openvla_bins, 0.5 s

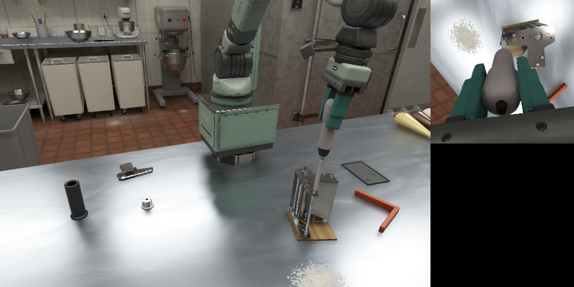R 250 -53 632, -15 89 44, -2 -45 89, 35. Camera 579, 1 -90 -44

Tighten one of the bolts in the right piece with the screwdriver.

126 130 128 128 128 128 0
